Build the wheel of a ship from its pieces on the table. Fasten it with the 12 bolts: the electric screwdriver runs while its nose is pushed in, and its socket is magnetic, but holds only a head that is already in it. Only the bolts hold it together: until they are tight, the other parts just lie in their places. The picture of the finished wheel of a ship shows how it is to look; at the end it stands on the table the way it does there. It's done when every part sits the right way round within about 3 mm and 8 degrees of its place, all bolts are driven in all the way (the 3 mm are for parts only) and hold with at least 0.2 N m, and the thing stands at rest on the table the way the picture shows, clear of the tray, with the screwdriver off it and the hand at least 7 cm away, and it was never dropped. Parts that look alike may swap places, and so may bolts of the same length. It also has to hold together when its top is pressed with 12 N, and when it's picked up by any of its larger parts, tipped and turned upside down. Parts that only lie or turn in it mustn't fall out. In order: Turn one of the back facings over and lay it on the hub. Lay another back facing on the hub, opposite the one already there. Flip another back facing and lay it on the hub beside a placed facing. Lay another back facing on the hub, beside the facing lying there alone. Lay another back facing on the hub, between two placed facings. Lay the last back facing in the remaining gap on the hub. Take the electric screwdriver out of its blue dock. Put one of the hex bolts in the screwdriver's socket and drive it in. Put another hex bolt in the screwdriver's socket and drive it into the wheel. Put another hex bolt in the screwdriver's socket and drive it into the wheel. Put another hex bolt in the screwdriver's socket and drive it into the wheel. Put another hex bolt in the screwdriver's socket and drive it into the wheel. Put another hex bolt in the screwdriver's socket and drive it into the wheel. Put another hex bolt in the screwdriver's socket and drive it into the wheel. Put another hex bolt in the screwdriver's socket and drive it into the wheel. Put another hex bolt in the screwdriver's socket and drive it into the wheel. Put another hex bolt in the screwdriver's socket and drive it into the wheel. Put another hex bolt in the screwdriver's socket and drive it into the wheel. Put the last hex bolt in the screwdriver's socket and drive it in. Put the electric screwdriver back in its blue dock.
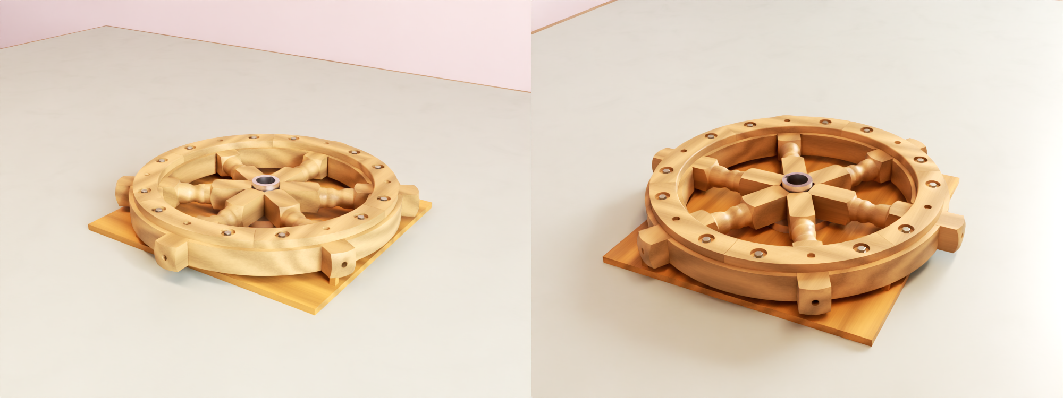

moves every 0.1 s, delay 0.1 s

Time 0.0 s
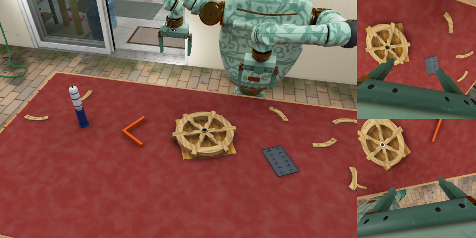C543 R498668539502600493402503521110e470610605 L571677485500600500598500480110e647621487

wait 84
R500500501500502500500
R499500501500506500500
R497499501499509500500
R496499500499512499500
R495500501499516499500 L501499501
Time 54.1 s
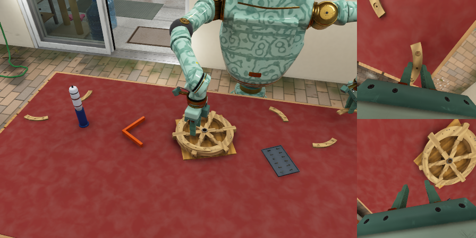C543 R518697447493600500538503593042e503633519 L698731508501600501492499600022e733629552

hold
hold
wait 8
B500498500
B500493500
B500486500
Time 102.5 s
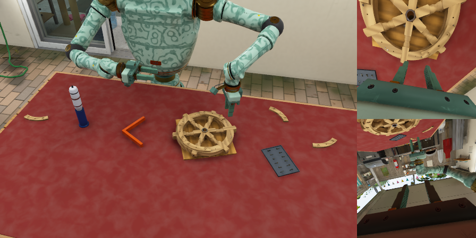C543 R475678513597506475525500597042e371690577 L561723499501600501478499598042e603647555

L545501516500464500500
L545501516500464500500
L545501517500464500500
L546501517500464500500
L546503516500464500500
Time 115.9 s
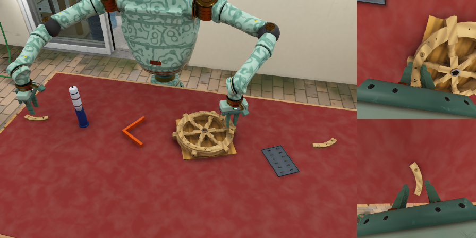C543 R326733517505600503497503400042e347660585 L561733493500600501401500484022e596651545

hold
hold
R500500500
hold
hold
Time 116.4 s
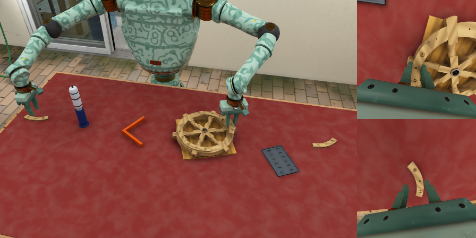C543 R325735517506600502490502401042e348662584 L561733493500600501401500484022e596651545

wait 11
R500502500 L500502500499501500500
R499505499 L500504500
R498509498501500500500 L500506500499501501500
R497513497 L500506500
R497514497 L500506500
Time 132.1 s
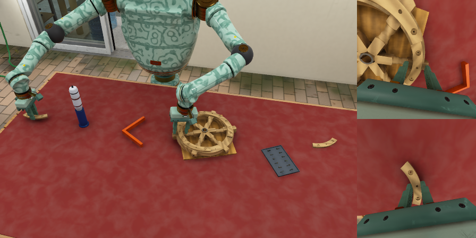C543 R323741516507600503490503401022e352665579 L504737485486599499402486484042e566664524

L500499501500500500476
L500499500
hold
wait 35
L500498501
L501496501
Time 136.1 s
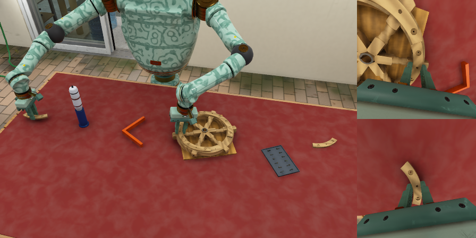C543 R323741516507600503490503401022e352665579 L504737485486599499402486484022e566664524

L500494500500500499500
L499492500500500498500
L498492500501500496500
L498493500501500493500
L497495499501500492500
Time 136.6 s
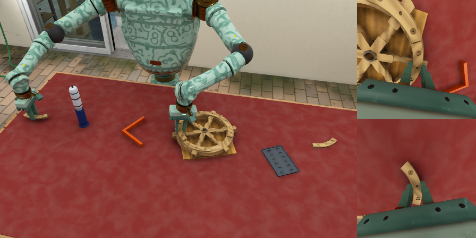C543 R323741516507600503490503401022e352665579 L504734485489599500402489484022e565662522

L497498499501501492500
L497499499501501494500
hold
hold
hold
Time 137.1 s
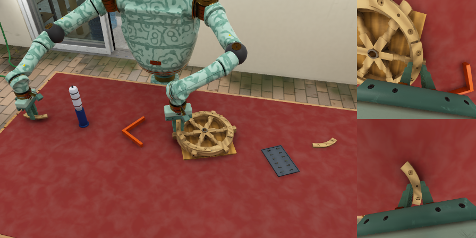C543 R323741516507600503490503401022e352665579 L503733484500600501401500484022e559659519

hold
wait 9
L500502501
L500505501499499500500
L500506500
L501507500499500501500
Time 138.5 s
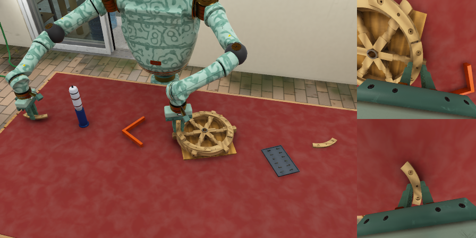C543 R323741516507600503490503401022e352665579 L503734484500600501401500484022e559660519

L501506500
L501505501
L501502501
L502501501
L503500500
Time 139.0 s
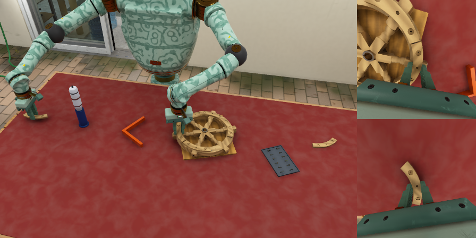C543 R323741516507600503490503401022e352665579 L503737484499600500401499484022e559662520

L502501500
L501502500
L501502501
L501502501
L500502500
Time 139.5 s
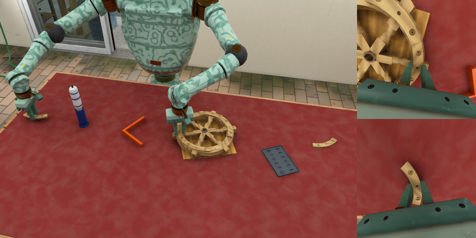C543 R323741516507600503490503401022e352665579 L504738484499600500401499484022e560662520

hold
hold
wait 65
R501498505
R503496511 L500500501500500500515
R505493522 L500500501500500500508
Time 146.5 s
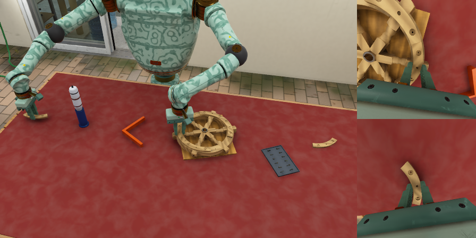C543 R324741516507600503490503401022e352665580 L504738484499600500401499483022e560662520

R508490532500500500500
R510488542 L500500500
R511487549
R511486552
R510486551 L500499501500500500470
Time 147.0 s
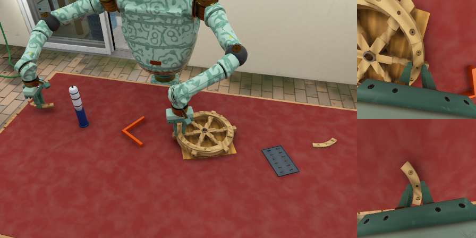C543 R328736534505600502490502401022e341659602 L504738484499600500401499483030e560662520

R509488548 L501497501
R508489542 L501494501500500500520
R506491532 L500489501
R504493522 L500485500
R502497512 L500481500
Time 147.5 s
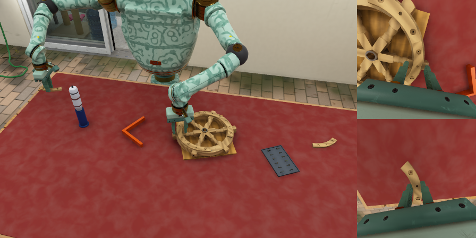C543 R333730557506600502490502401022e338647623 L504735485499600500401499484042e560661520

L500478500
L501479500
R500499500 L501484500
L500491500
hold
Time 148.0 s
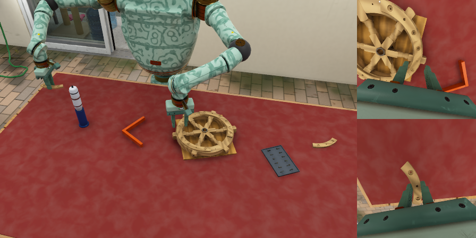C543 R333729560506600502490503401022e338646625 L504726484499600500401499483042e562656519

hold
hold
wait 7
B500502500
B500508500
B500518500
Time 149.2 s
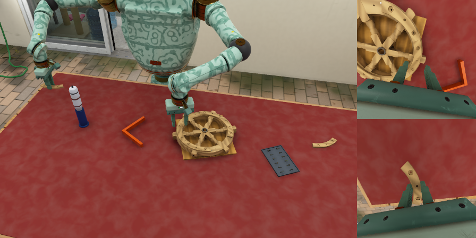C543 R333729559507600502490503401022e338645625 L504725484499600500401499484042e562655519

B500528500
L503500500 B500538500
B500546500
B500553500
B500558500
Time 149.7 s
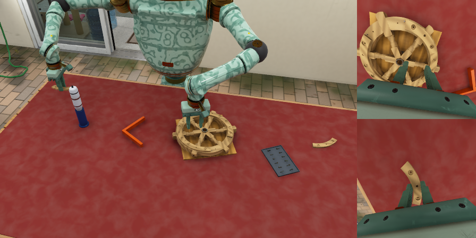C543 R352729555506600502490503401022e354645621 L523725480499600500401499483042e578655515

B500562500
B500563501
B500563501
B500561500
B500558500
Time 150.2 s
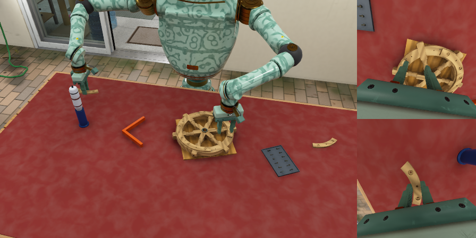C543 R384729548506600502490503401022e385646614 L555725473499600500401499483042e610655508

B500552500
B500545500
B500537500
B501527500
B501517500
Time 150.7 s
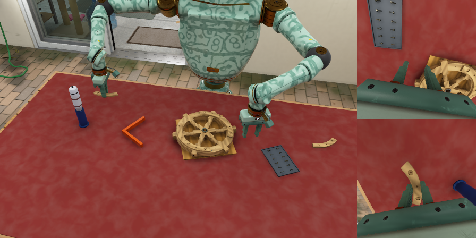C543 R408729542506600502490503401022e410646608 L579725467498600500401499483042e635655503

hold
hold
hold
hold
hold
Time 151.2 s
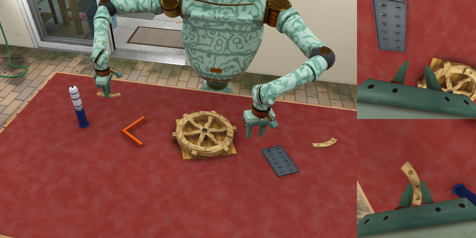C543 R410729541506600502490503401022e415646607 L581725467499600500401499483042e639655501

hold
hold
hold
hold
hold
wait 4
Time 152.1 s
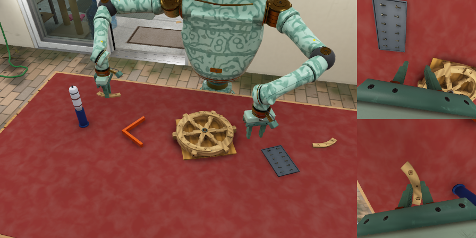C543 R410729541506600502490503401022e414646607 L581725467499600500401499483042e639655501

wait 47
R503499500500497500500 L505500501500502500500
R507498498500492500500 L511501501500505500500
R514497496500484500500 L521502502500510500500
R521497493500477500500 L530503504500515500500
R527496491500470500500 L539505505500519500500
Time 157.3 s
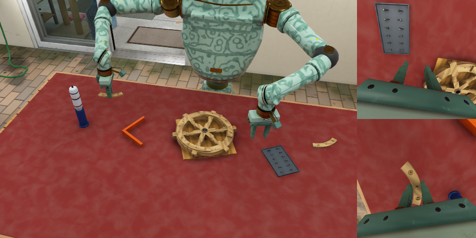C543 R414728540506600503507503400022e414646606 L588726467499600500400499494042e643655503

R531495490500465500500 L544507506500522500500
R533495490500463500500 L548507507500524500500
R534495490500463500500 L551507507500524500500
R534495490500462499500 L551506506500524500500
R533496490500462499500 L550506506500524499500
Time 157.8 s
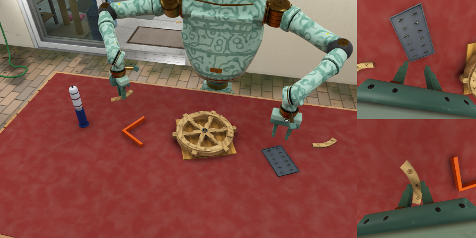C543 R431726533502600506566503425022e415650601 L613729468499600501406498535042e659652513

R532498489500463500500 L548506505500524499500
R532499489500463500500 L547506504500524500500
R532499490500462500500 L548507504500524500500
R532499490500462499500 L550507505500524499500
R533499490500462499500e505506475 L551507506500524499500
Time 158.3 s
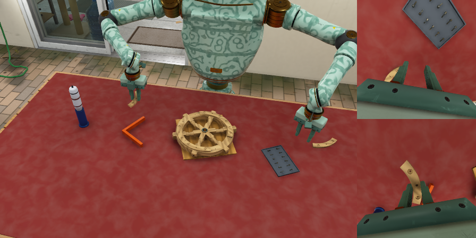C543 R449725526498600506599503485022e416656591 L638733469499600501430499572042e671649524

R534499490500463500500 L550507506500524500500
R534499491500463500500 L545506505500522500500
R534500490500462500500 L539504504500519500500
R534500490500462499500 L529503503500514499500
R534500490500463499500 L519502502500509499500
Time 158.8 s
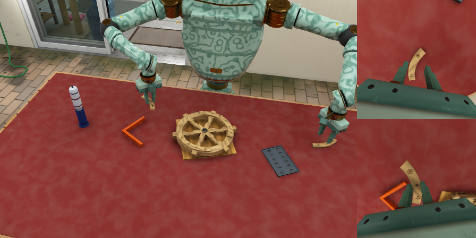C543 R469725520494600504585503552022e420659577 L661736470499600501463499593042e677648533

R533500490500463500500 L509500501500505500500
R533500490499462500500
R534501489499462499500
R534504489500463499500 L500500500
R533506490500463500500
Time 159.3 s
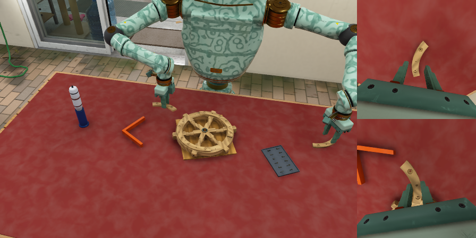C543 R488726515493600499532504595022e427660561 L664736470500600501469499595042e678648534

R532506490500462500500
R532507490500462500500
R532507491500463500500
R530506492499466499500
R527505493500470499500
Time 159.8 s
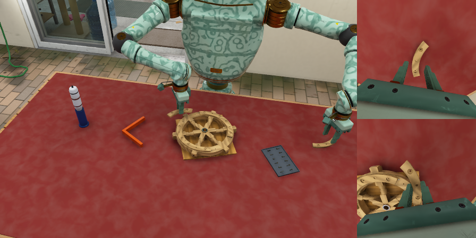C543 R506730511495600495464503593022e439660545 L664736470500600501469499595042e678648534

R520503495500478500500
R513502497500486500500
R506501499500493500500
R502500500500497500500
hold
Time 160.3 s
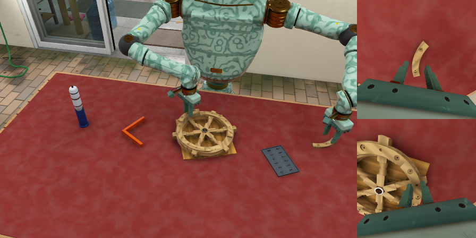C543 R513731510497600494438503578022e447659538 L664736470500600501469499595042e678648534

hold
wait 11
R500501501 L500501501
R500503502 L500505500
R500505502500500499500 L500511500
R501507502 L500517500
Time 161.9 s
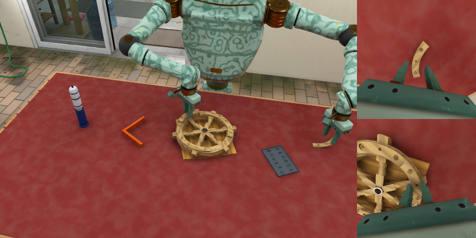C543 R513732510497600493438503578022e447660538 L664738470500600501469499595042e678648534

R501507502 L500518500
R501505501 L500515500
R500503500 L500511500499500499500
R501502499 L500507500
R501501499 L500503501500499500460
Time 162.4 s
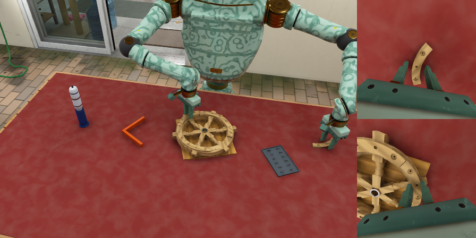C543 R514735511498600493438504578022e447662539 L664746470500600501469500595042e676651531

R501502499 L500501500500500500460
R501503499500501500500 L500500500500500500476
R500503499
R500503500
hold
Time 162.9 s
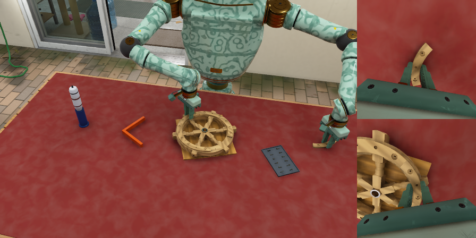C543 R514736510498600494438504579022e448662538 L665746470500600501468499595022e676652531

R500503500
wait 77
R500502500 L500498500
R500501500500500500514 L499495500
R500500500500500500508 L498488499
L496480499500499500500
L491473500500498500500
L483470500500497500500
